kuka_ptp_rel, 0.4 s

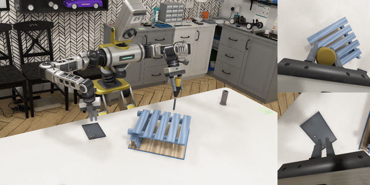R joints 56 85 -57 111 -82 84 -123, 361 -371 90, 1 21 -98, 53 83 18, 13. L joints 107 14 -86 75 -98 89 -121, 566 32 272, 43 -1 -90, -3 -100 -1, 36. Torso joints 316. Base. Camera 1645 -1066 944, -72 55 -42, 58 81 7

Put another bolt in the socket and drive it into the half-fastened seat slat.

R: PTP_REL {A1 -0.17, A2 -1.91, A3 -4.02, A4 0.97, A5 -11.62, A6 1.11, A7 -9.83}
R: GRIP(9.3)
L: PTP_REL {A1 -1.89, A2 0.82, A3 -1.25, A4 0.68, A5 -1.43, A6 -1.61, A7 1.29}
L: GRIP(26.3)
SET_torso({t1 5.4})
